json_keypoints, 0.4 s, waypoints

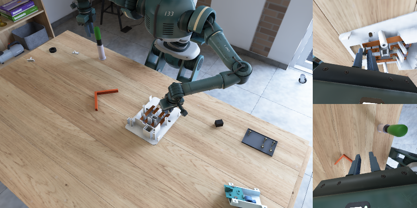R 329 -310 266, -1 1 -100, -97 -26 1, 24. L 396 249 55, -16 -27 -95, 86 -51 0, 13. Base. Camera 1104 669 1027, -55 -38 -75, -57 82 0
{"right": {"points": [329.7, -311.2, 386.4, 350.2, -304.5, 266.3, 307.5, -315.9, 266.5]}, "left": {"points": [415.3, 281.2, 168.7, 410.3, 240.7, 54.6, 381.5, 257.8, 54.8]}, "base": [0.0, 0.0, 0.000]}

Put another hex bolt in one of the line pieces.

{"right": {"points": [329.8, -311.2, 386.3, 350.3, -304.6, 266.2, 307.5, -315.9, 266.4]}, "left": {"points": [417.3, 280.9, 161.8, 405.5, 244.9, 47.5, 388.4, 255.2, 47.8]}, "base": [0.0, -0.1, 0.000]}
